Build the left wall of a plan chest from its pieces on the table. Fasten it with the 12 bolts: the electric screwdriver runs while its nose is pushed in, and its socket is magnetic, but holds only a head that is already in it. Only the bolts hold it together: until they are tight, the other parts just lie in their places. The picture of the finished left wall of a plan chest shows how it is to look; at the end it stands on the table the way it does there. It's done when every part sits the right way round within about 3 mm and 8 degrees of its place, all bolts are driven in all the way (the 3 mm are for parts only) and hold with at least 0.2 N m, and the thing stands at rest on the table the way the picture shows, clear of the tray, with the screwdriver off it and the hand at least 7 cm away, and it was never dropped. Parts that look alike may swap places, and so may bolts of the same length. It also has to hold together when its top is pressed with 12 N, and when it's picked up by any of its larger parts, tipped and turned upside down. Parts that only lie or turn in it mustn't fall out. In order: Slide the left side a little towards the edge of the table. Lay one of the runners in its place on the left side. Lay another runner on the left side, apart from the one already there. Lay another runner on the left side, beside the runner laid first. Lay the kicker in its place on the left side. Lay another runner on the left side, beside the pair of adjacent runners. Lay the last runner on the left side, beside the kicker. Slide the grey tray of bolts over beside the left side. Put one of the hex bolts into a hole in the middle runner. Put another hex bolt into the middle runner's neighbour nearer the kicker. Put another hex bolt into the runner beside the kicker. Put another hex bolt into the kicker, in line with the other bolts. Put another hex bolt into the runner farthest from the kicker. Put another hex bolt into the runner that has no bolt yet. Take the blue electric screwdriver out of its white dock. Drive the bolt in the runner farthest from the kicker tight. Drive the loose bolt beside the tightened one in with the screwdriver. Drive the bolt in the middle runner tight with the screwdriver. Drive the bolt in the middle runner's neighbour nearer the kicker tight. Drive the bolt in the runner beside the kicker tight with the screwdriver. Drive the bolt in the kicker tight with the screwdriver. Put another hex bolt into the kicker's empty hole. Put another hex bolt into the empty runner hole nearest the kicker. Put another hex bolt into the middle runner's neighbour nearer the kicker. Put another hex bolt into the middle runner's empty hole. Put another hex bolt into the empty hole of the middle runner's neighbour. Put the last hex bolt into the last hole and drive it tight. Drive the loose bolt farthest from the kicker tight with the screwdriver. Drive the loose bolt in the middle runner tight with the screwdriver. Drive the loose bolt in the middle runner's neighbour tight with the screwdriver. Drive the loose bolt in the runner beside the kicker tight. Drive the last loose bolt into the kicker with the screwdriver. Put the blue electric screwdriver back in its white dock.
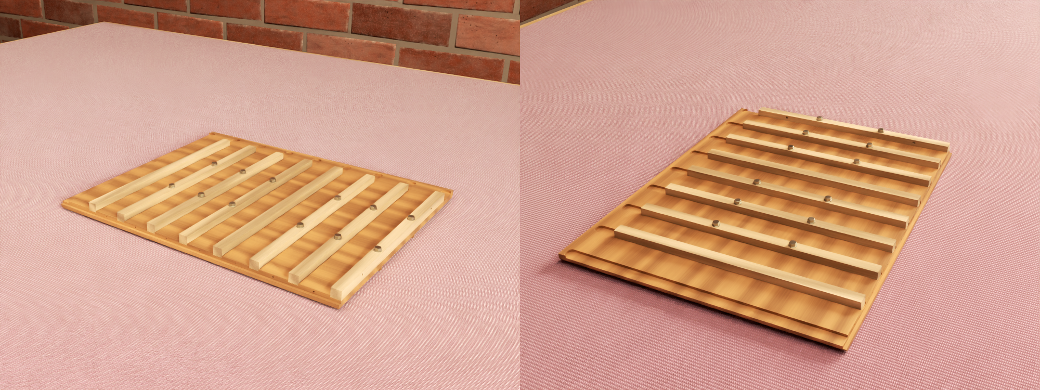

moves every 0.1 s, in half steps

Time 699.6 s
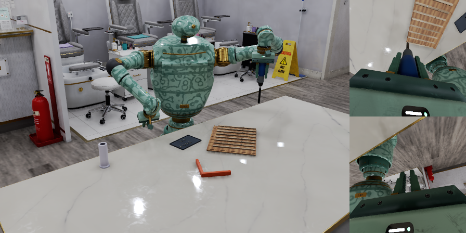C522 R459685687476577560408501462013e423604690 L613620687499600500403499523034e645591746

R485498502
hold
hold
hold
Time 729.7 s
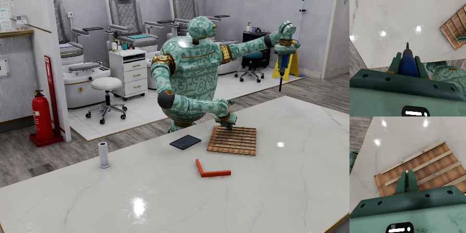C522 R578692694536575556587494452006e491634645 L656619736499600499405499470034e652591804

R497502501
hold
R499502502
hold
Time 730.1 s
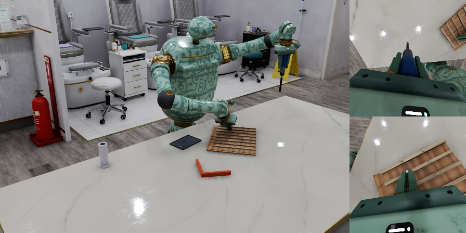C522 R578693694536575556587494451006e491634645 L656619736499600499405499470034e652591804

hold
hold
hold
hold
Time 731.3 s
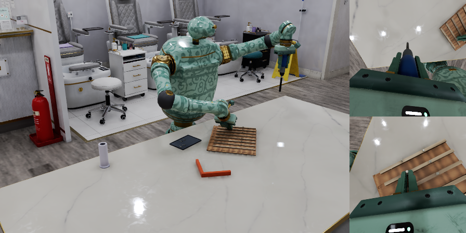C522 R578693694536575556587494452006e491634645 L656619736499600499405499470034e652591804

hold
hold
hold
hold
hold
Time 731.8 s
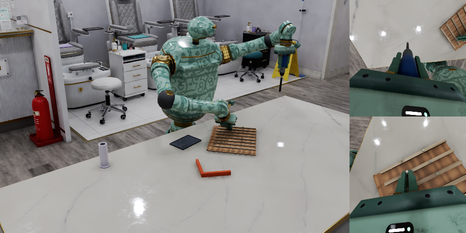C522 R578693694536575556587494452006e491634645 L656619736499600499405499470034e652591804

hold
hold
hold
hold
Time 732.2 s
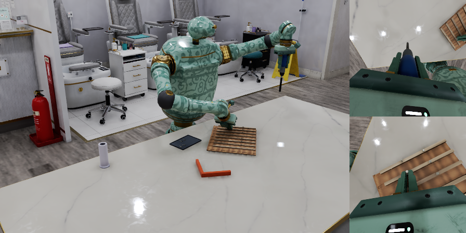C522 R578693694536575556587494452006e491634645 L656619736499600499405499470034e652591804

hold
hold
hold
hold
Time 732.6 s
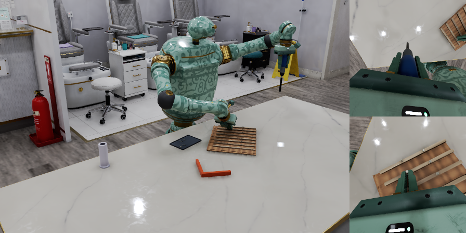C522 R578693694536575556587494452006e491634645 L656619736499600499405499470034e652591804

hold
hold
hold
hold
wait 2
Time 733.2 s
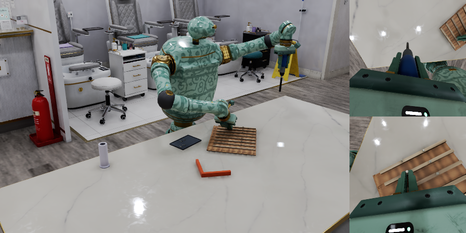C522 R578693694536575556587494452006e491634645 L656619736499600499405499470034e652591804

hold
hold
R499502502
hold
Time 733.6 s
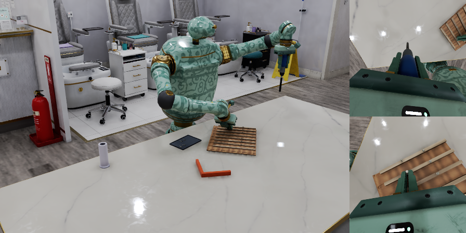C522 R578693694536575556587494452006e491634645 L656619736499600499405499470034e652591804

R499502502
R497502501500500500515
R497502503500500500507
hold
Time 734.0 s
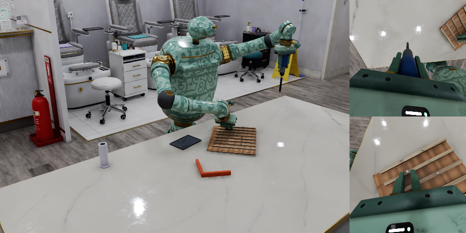C522 R578693694536575556587494452013e491634645 L656619736499600499405499470034e652591804

hold
hold
R501500503
R501496503
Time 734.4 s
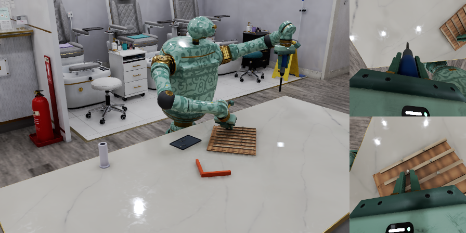C522 R578693694536575556587494452013e491634645 L656619736499600499405499470034e652591804

R501482503
R497468501
R485472495503508511500
R467486485507520530500
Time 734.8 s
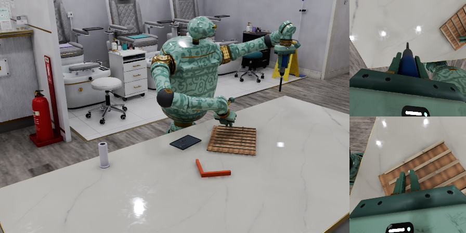C522 R576688693534576555585500448013e490631644 L656619737499600499405499470034e652591804

R441494473512534550500
R419496464514548567500
R405496462513556579500
R401498461510560583500
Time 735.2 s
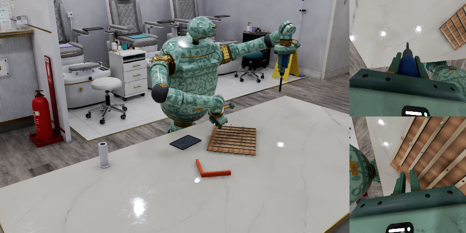C522 R558688685513583554549542424013e484624642 L656619736499600499405499470034e652591804

R398498457503562585500
R399494456499562584500
R399492454493562584500e480458498
R397492455486562584500
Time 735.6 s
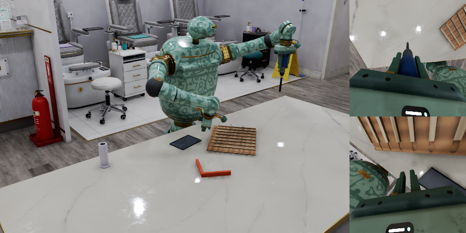C522 R537686675486584552478549416013e478617642 L656619736499600499405499470034e652591804

R399492456480560584500
R400494458476558583500
R415502463476548568500
R434514471479536552500
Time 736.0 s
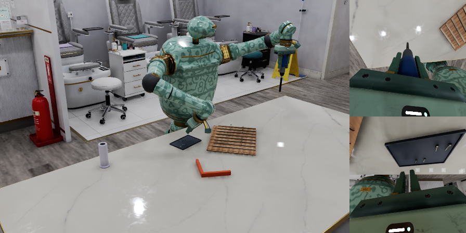C522 R517686667462578550429510431013e473611642 L656619736499600499405499470034e652591804

R459522483485520533500
R482524492493508515500
R494518498
hold
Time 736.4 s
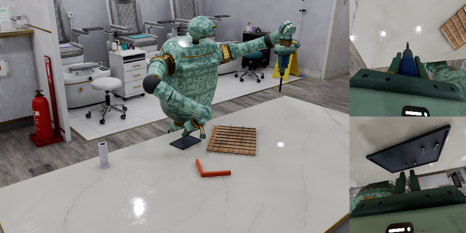C522 R514691665457576549424499435013e474613642 L656619736499600499405499470034e652591804

hold
R499500502
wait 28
R497504501500496500500
R497512501500492500500
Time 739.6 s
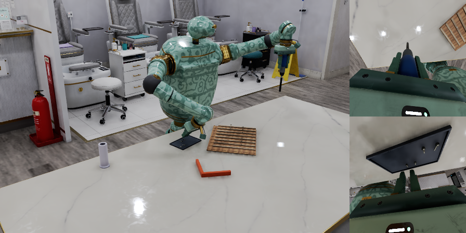C522 R513691666457576549425500434013e475613642 L656619736499600499405499470034e652591804

R497518503500492500500
R496520505500494500500
R496516505
R497508501
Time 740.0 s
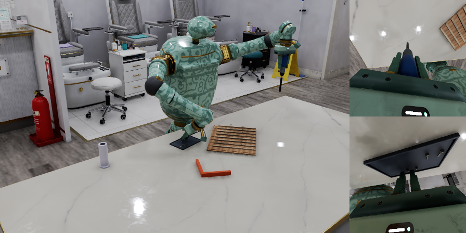C522 R513695666455576547428499431013e477615642 L656619736499600499405499470034e652591804

R497504501
R497502501
hold
R498500499500500500487
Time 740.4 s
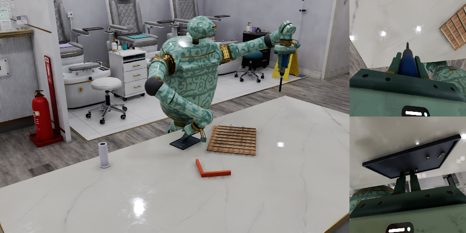C522 R513696666455576547428499431013e476615642 L656619736499600499405499470034e652591804

hold
hold
R499498502
hold
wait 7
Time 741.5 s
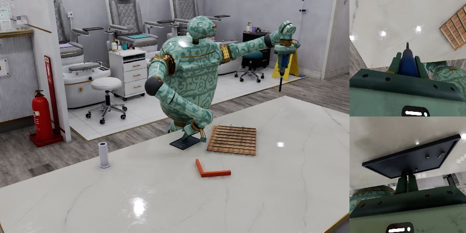C522 R513696666455576547428499431006e476615642 L656619736499600499405499470034e652591804

R497496501
R497488501
R499476502
R501468503
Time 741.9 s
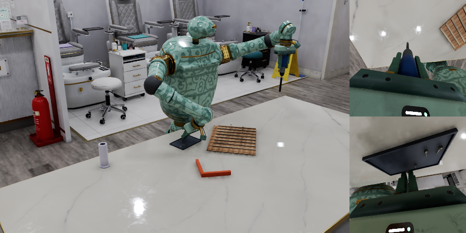C522 R513693666455576547428499431006e476614642 L656619736499600499405499470034e652591804

R513464504501498498500
R529464509504494495500
R554470515512482476500
R573476521520470456500
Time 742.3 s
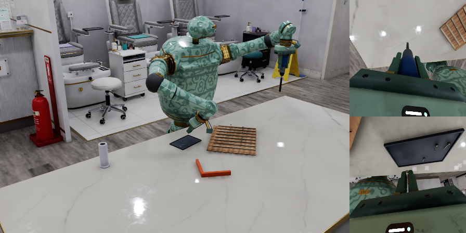C522 R521686669460578547436512424006e478611641 L656619736499600499405499470034e652591804

R581486523526456439500
R583494522528446425500
R588498521524440417500
R590500522519438412500
